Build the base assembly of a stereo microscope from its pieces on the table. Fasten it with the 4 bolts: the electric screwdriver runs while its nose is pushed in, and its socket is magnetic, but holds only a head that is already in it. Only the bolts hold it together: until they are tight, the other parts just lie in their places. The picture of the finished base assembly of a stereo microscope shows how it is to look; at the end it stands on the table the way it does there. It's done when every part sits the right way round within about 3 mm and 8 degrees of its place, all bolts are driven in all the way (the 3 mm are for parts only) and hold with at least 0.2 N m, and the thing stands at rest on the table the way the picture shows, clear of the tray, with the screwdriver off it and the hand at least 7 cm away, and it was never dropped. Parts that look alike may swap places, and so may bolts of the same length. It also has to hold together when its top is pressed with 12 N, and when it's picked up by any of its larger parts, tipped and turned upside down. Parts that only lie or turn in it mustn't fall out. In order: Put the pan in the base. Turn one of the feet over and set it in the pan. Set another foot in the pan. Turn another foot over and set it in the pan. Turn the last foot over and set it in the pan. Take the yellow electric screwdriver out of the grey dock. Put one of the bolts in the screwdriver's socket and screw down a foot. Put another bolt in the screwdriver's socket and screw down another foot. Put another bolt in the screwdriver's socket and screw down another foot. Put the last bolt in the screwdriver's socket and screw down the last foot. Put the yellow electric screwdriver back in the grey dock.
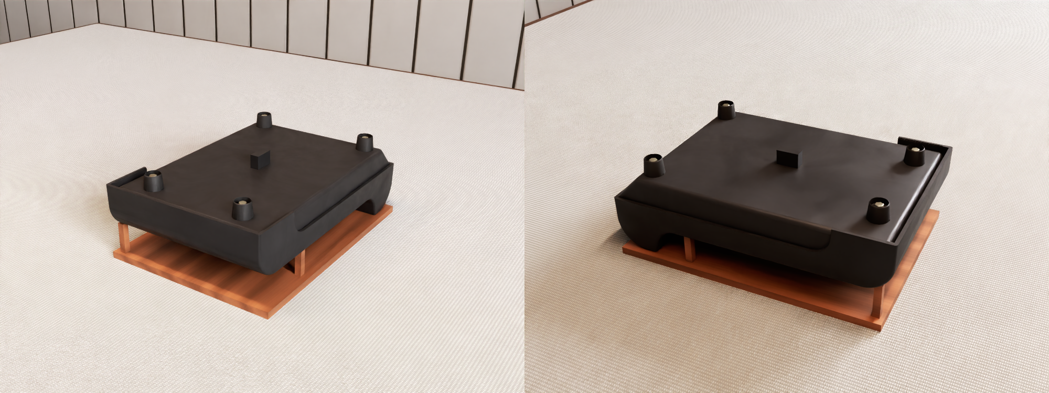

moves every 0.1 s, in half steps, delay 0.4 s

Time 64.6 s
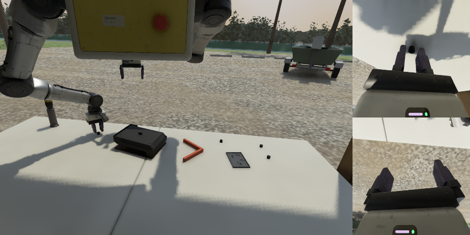C523 R441555506500600499401500487094e522517500 L393626484500600500421500438026e349543425

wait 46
L500502500
L500510500
L499516497e504500505
L499514497
L499510502
hold
hold
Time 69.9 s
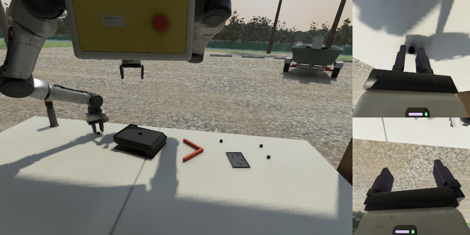C523 R441555506500600499401500487094e522517500 L393627484500600500421500438026e350544425

L498500499500500500474
hold
hold
hold
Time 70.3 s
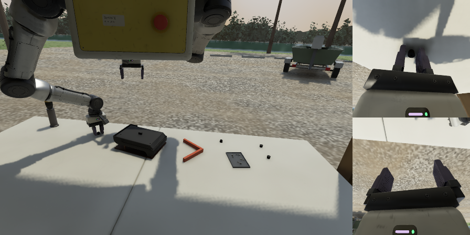C523 R441555506500600499401500487094e522517500 L393630484500600500421500438026e350544426

hold
hold
hold
hold
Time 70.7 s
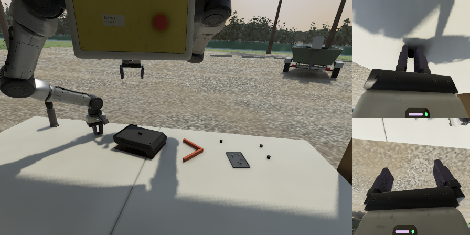C523 R441555506500600499401500487094e522517500 L393630483500600500421500438015e350544426

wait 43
R499500497499502502500 L500496500
R499504494496506507500 L502490501501500498500
R497510486487514516500 L502480501505502496500
R495518478479522525500 L504468501513504492500
R494528472472530532500 L510460499523504484500
R493536471467534536500 L516454498532506476500
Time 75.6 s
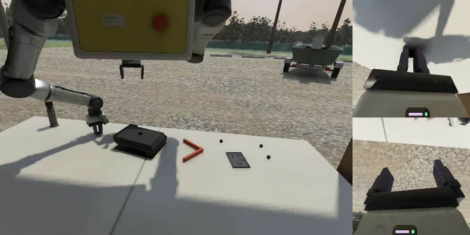C523 R440555506499600498401499488094e522517500 L393629483500600500421500438015e350544426

R494538470464534536460 L522450495538508467500
R494538470461534534460 L530448491540506461500
R494538470458532532460 L534448489539506459500
R494538472453528532460 L538448486535506458500
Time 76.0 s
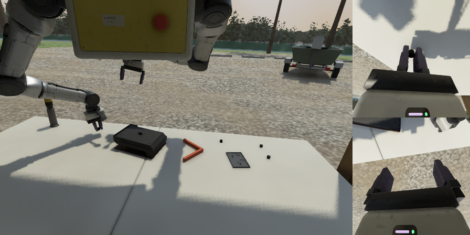C523 R439560501477596483403478509094e528526495 L395621484510599513420516442015e345541422

R494536472451526530460 L539448485533504457500
R494534472451526528460 L540448486531504456500
R494534472449522527462 L544450483528506454500
R493534474448520525500 L546450485526506453500
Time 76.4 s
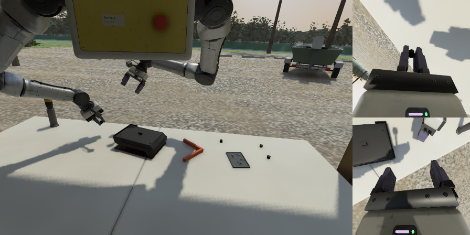C523 R438568494448578465417463541077e537540483 L401610482537584539428553455015e337535409

R493532474446516524500 L544452488524506451500
R494532472443512525500 L545452486524508449500e491478554
R491530473447510523500 L544454488523508450500
R485526471454506520500 L547462490521510454500
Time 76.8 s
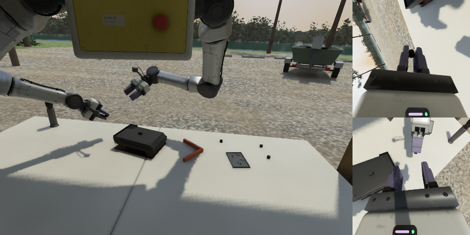C523 R437576488427548452434469569041e540552469 L411598478563556553450582473015e333530404

R481518474464502515500 L541472496518508462500
R475510479477502509500 L528480501513506473500
R478504483488502504500 L516490501508502484500
R483502486
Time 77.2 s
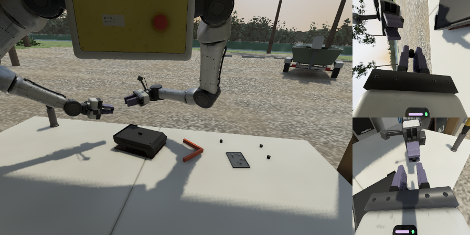C523 R435582483417513446445491583026e535560456 L420588475580520556483598491015e331527412

R490500493
hold
hold
R500500500
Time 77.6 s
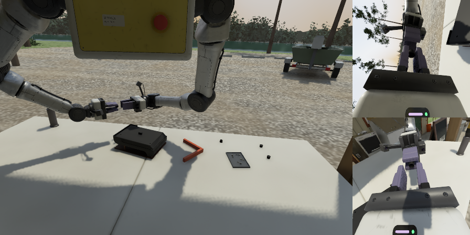C523 R430584478415499447447501585026e529563451 L426585475584500554501600500015e335531416

hold
hold
hold
hold
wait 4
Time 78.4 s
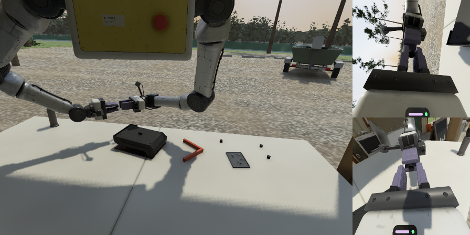C523 R429584478415500447447500585026e528563451 L426585475584500555500600500015e335531416

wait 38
R498500499
R495500497
R492502495500498500500
R488502492
R485500490
R488500490
R493500493
hold
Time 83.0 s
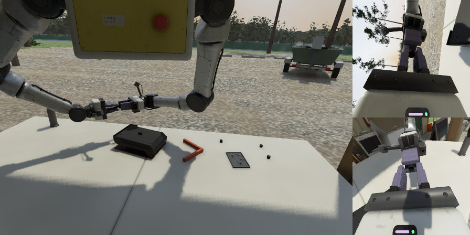C523 R428585477416500446446500584026e527563451 L426585475584500555500600500015e335531416

hold
R500500500500500500474
hold
hold
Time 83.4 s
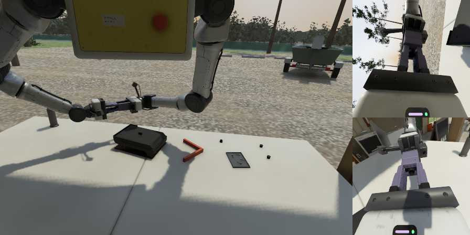C523 R426585475416500446446500584026e525563450 L426585475584500555500600500015e335531416

hold
hold
hold
hold
hold
